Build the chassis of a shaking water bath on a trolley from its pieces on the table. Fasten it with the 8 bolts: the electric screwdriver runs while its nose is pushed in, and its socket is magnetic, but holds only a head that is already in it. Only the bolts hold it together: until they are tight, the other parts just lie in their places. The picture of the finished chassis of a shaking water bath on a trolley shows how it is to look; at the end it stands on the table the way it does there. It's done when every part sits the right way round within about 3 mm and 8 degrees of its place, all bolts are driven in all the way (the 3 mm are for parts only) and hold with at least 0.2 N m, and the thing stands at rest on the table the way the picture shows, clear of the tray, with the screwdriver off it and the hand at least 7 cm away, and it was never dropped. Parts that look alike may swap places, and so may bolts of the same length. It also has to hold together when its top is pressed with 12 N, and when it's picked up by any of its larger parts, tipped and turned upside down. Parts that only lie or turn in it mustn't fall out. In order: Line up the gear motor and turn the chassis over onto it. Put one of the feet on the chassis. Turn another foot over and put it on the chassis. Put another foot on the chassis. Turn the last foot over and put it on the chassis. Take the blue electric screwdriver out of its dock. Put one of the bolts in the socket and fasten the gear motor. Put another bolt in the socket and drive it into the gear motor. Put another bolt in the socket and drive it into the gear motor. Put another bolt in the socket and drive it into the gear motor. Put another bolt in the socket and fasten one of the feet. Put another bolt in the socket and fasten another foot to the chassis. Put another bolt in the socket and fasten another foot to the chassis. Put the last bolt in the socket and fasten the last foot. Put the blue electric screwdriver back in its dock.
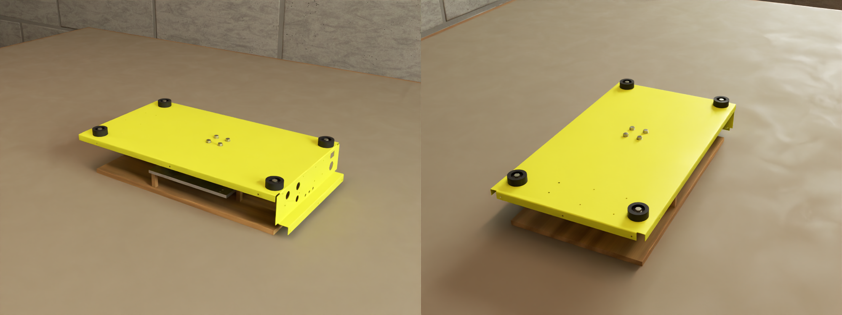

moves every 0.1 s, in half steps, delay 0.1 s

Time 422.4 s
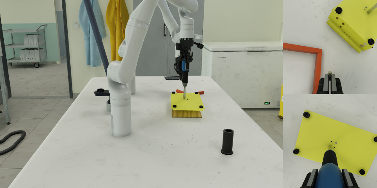C516 R556579644499600500521500402037e508473586 L565613714499576435414466461002e522486770

L501488445489542463500
L501488445489540463500
L500492453490534467500
L499494469493524474500
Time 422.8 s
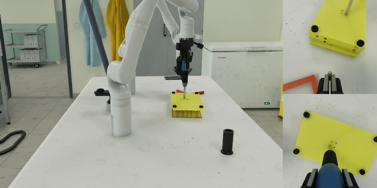C516 R556579644499600500521500402037e508473586 L565610701498571430401490492002e522489775

L500496482494514485500
L501498493497506495500
hold
hold
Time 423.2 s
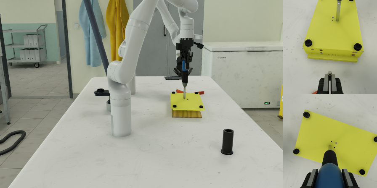C516 R556579644499600500521500402037e508473586 L565609698498569428400500502002e523491777

hold
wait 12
R497510499
R497508499
R498502501
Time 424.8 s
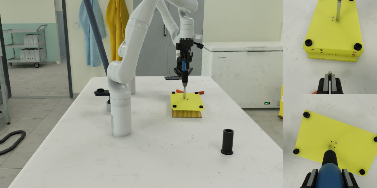C516 R556579644499600500521500402037e508473586 L565609698498569428400499502002e523491777

R498496501
R499492503
R500488500
R501478502
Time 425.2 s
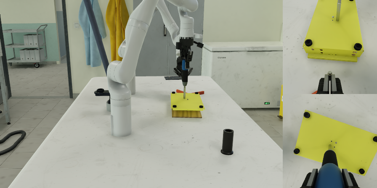C516 R556578644499600500521500402037e508473586 L565609698498569428400499502002e523491777

R502466504503500501500
R504466507507500501500
R506470512513500500500
R509470522524502499500
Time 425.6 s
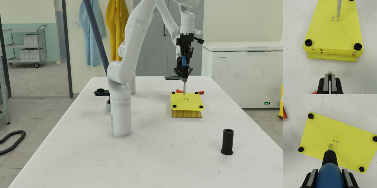C516 R557571646499600505521505402037e507472584 L565609698498569428400499502002e523491777

R509472529531500499500
R512474532536500499500
R513474534538500500500
R515474533538500500500
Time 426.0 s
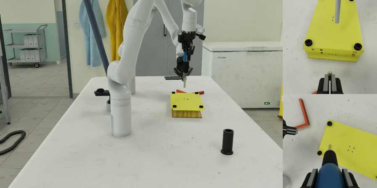C516 R559566652499595530521529407037e504469575 L565609698498569428400499502002e523491777

R515474533538500500500
R514478531534500500500
R511480526529502499500
R507488519520502499500
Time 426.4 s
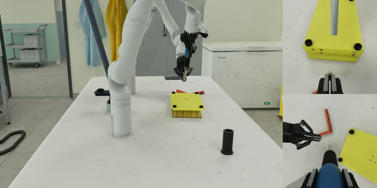C516 R562562659500585552521551417037e504468569 L565609698498569428400499502002e523491777

R505496513513500500500
R502500508
R500502504
R497498504
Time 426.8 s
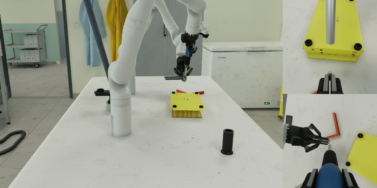C516 R563561661500582557521556420037e505468568 L565609698498569428400499502002e523491777

hold
hold
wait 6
R500498500503500501500
hold
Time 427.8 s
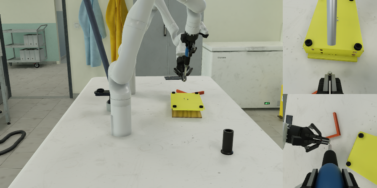C516 R563561661500582557521556420037e505468568 L565609698498569428400499502002e523491777

hold
hold
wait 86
R500502504
R501512511
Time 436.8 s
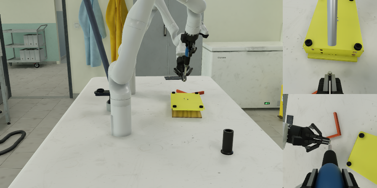C516 R563562661500582557521556420037e506468568 L565609698498569428400499502002e523491777

R500522518
R503530523
R503528523
R502520517
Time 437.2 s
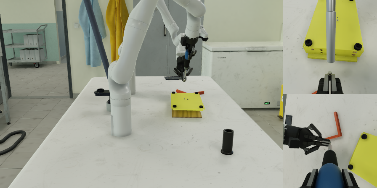C516 R563568666499582557521556420037e510470571 L565609698498569428400499502002e523491777

R502510512
R502506508 L500498500
R502504504
R501502502
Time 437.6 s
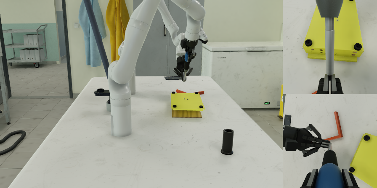C516 R564570668500582557521556420037e512471572 L565609698498570428400499502002e522491777

L499500498500502500500
R501502502 L499498498
hold
hold
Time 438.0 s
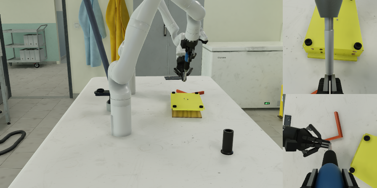C516 R564570668499582557521556420037e512471572 L565609698498570429400499502002e523491777

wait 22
R497502499
R496502497499500498500
hold
R498502501
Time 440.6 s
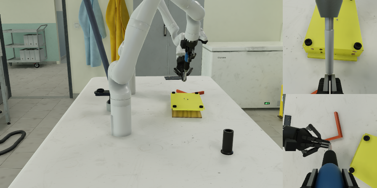C516 R563570668500582557522556420037e511471572 L565609698498570429400499503002e523490777

R498502501501492493500
R499502503501478484500
R501500502500468478500
R502500504499464476500
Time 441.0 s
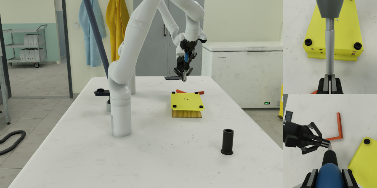C516 R563570668500582557538553424037e512471571 L565609698498570428400499502002e523491777

R501502502500466475500
R501502502500466475500
R501502502500464475500
R499500503500464473500
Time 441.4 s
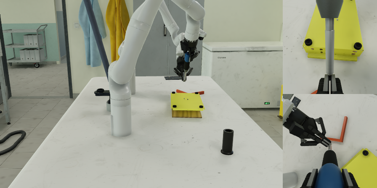C516 R563570668500582557566543438037e514472569 L565609698498570429400499502002e523491777

R501500502500466475500
R501500502500466475500
R503498501500466475500
R500498500500464473500
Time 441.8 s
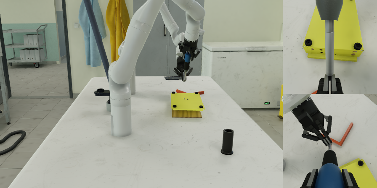C516 R563570668500582557587528459037e516472568 L565609698498570428400499502002e523491777

R500498500500464475500
R500500500500466475500
R498498501500478482500
R498498501500498496500
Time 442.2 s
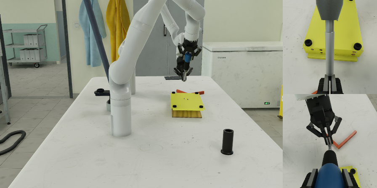C516 R562570668501582557597512481037e517473566 L565609698498570428400499503002e523491777

R500500500501510506500
R501500502500512509500
R501500502501510506500
hold
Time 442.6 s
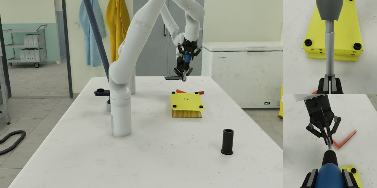C516 R562571668501582557595517474037e517473566 L565609698498570428400499503002e523491777

R500500500
hold
hold
hold
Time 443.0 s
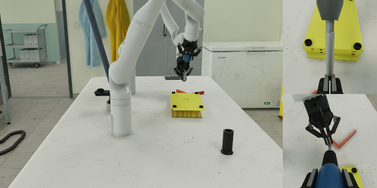C516 R562571668501582557595517473037e516473566 L565609698498570428400499503002e523491777

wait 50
L499500498500500500514
L499500498500500500507
hold
hold
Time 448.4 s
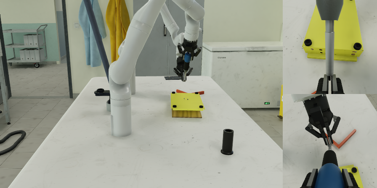C516 R562571668501582557595517473037e516473566 L565609697498570429400499503012e523490777

L501500502
R501494497501496497500 L501496506
R501488493500494496500 L501492515
R500484487496490493500 L500486527
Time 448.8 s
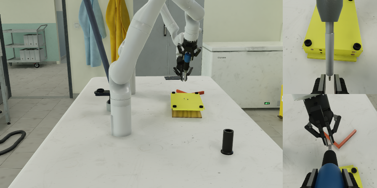C516 R562570667501582557596516475037e516473566 L565608699498570428400499503013e522490777

R496484479492488493500 L499484537503498501500
R490486469484490495500 L497488551506496503500
R488488456476492497500 L497496567510494506500
R487490450470496498500 L495504581511492508500e479484491
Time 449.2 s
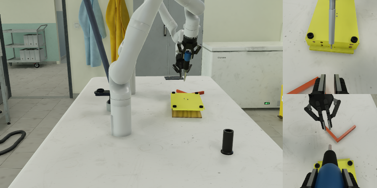C516 R560568661500589546598509482037e512471567 L565606710499573432400497499013e516486776

R486496447465500498500 L494510587514492509500
R487496448465500498500 L494514591515490508500
R488496447466500500500 L492514588515490508500
R490496447465500502500 L494512587515490508500
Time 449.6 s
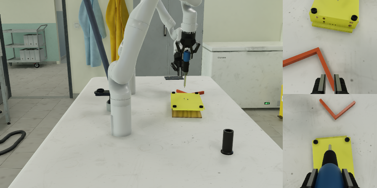C516 R558567649501598522598504480037e509470572 L563608729499579439401492491013e512484775

R487500450467500501500 L494512584515490508500
R489504461473500500500 L494514587515490508500
R492504472479500499500 L493518590515490508500
R496504484488500499500 L494516591515490508500
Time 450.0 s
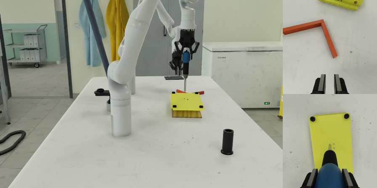C516 R555567640500600502598500480037e509471577 L562611749499586448402488483013e510483775

R498504492496500500500 L495514590517488507500
L495512590516488505500
R500500500 L491512591516488505500
L491514595517488507500
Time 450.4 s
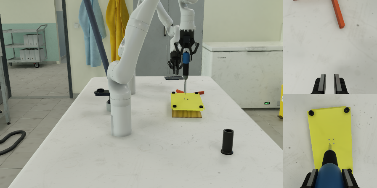C516 R555568639500600500598500480037e510471577 L561614769500591458405487472013e510484777

L493516599517488507503
L495516598516488505503
L493516594515488503503
L492514592515488503495
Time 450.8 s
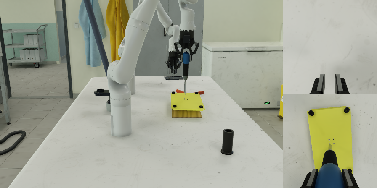C516 R555568639500600500598500480037e510471577 L559617790500595469408487462016e511487780

R500498500498500501500 L492512592517488502500
L495510590517488502500
L497508590515486503500
L494510591515486503500
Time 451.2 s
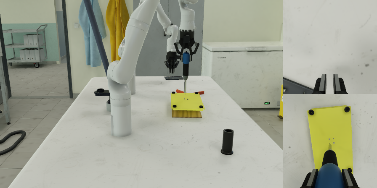C516 R555568639500600499598500480037e510472578 L558619810500598480413490452011e512490784

L490514593516488501500e514516513
L486514591516488501500
L488514585516488501500
L490518575514488502500
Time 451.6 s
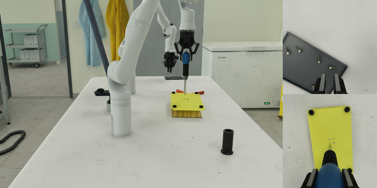C516 R555568639500600499598500480037e510472578 L556622830500600491418495443011e515494787

L492522567513490500500
L498526548509494500500
L498528530507496501500
L502524512
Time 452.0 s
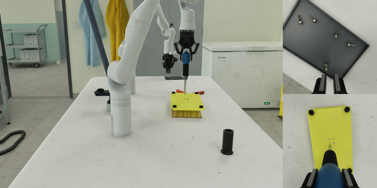C516 R555568639500600499598500480037e510472578 L555628841500600498421499439011e517499791

L504518503
L504512498
L501510497
hold
